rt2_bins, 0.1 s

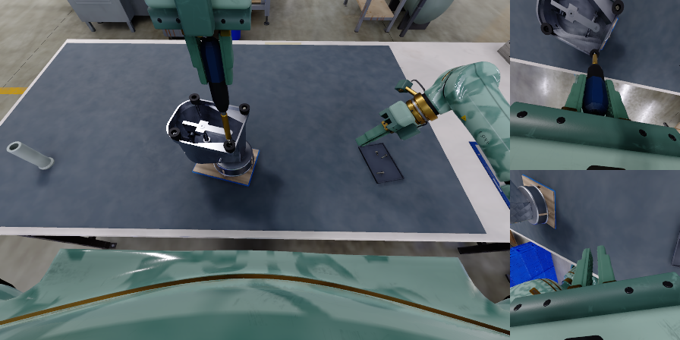R 457 -289 915, -6 58 -81, 27 -78 -57, 10. L 401 67 1154, 0 0 -100, 0 -100 0, 28. Base. Head 1 62. Camera 131 1 1351, 46 1 -89, 2 -100 0

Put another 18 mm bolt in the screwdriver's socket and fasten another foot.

0 126 117 123 116 114 153 232 128 128 128 128 128 128 214 128 128 128 128 128
